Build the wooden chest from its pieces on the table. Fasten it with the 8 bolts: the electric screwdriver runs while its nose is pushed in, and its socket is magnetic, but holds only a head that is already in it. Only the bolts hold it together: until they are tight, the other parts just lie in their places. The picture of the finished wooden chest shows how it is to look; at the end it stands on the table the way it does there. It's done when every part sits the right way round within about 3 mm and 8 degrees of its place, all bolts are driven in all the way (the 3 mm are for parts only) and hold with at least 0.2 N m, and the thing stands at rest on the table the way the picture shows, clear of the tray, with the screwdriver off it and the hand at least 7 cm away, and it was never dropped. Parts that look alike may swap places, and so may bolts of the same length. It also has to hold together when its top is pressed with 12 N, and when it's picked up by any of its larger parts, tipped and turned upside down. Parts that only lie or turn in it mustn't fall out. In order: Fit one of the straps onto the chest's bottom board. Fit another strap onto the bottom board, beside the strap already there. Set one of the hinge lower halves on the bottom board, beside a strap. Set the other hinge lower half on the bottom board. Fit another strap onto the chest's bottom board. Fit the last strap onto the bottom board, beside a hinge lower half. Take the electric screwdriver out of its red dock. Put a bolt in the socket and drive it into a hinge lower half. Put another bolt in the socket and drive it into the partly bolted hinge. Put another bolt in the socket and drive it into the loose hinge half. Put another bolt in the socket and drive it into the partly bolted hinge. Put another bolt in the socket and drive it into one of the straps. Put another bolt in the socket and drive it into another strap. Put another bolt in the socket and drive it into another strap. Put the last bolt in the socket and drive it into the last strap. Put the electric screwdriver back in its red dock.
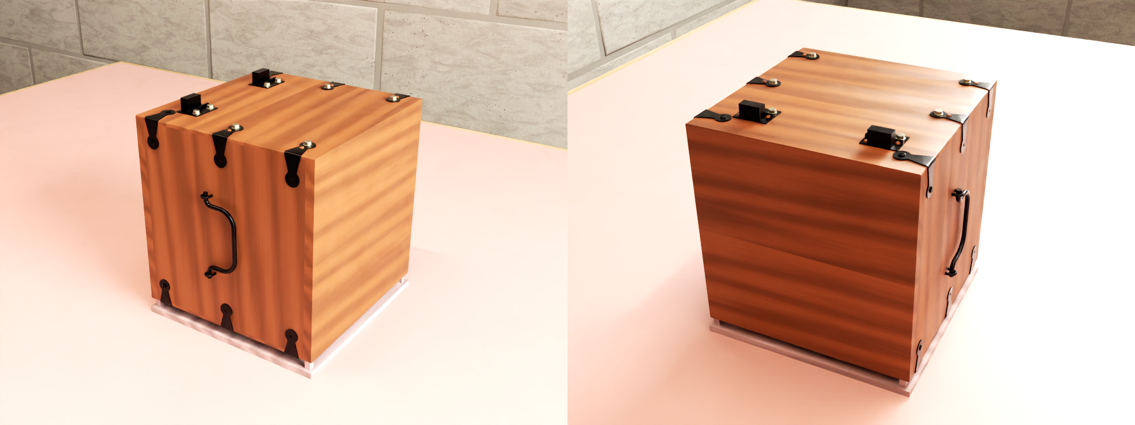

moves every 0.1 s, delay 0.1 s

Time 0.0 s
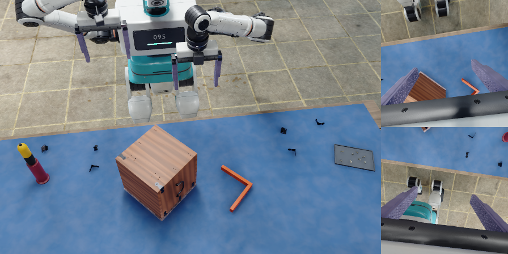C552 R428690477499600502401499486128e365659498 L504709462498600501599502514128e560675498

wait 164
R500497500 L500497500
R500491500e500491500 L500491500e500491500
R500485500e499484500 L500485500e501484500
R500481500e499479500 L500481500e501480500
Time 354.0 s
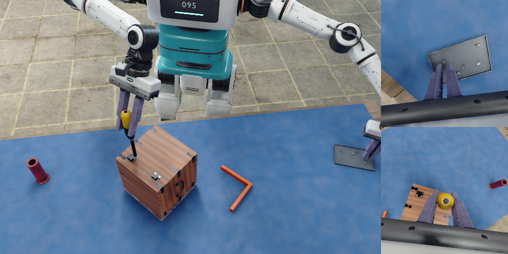C552 R454685392476590463415499552030e420629474 L669771426501600499408501538008e629673483

hold
hold
hold
hold
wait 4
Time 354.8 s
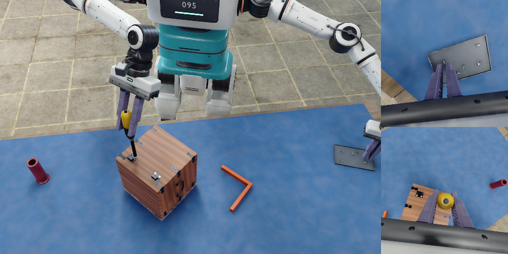C552 R454685392476590463415499552030e420629474 L669771426501600499408501538008e629673483

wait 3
R501500500
R501501500
R500502500
R500503500
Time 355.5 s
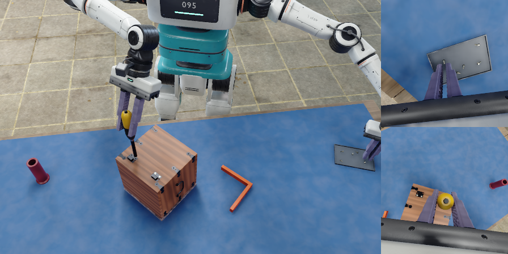C552 R455685392476590463415499552030e420629474 L669771426501600499408501538008e629673483

R499502501
R500501501
hold
R501500500
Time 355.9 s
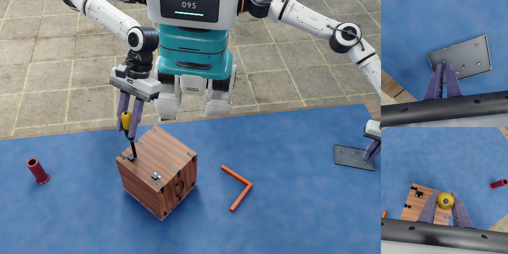C552 R454686393476590463415499552030e419629474 L669771426501600499408501538008e629673483

R501500500
hold
R501501500
hold
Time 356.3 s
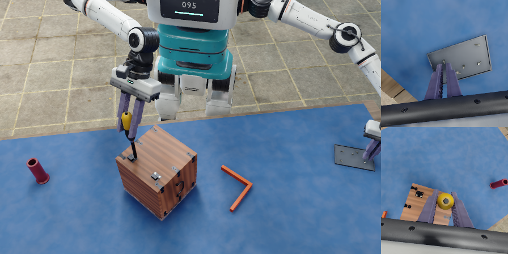C552 R455687392476590463415499552030e420629473 L669771426501600499408501538008e629673483

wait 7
R500500500
R500501500
R500502500
R501502500
R501503500
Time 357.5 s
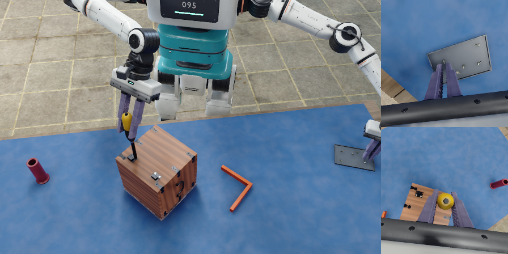C552 R455687392476590463415498552030e420630473 L669771426501600499408501538008e629673483

R501504500500500499500
R500505500
R500505500
hold
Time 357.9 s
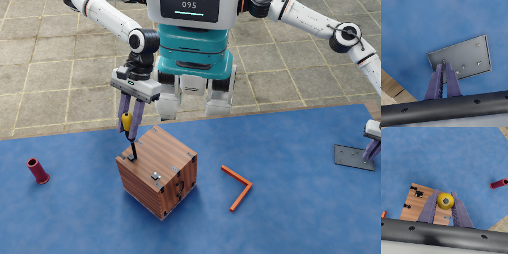C552 R455688393476590463415499552030e420630473 L669771426501600499408501538008e629673483

R501505500
hold
hold
hold
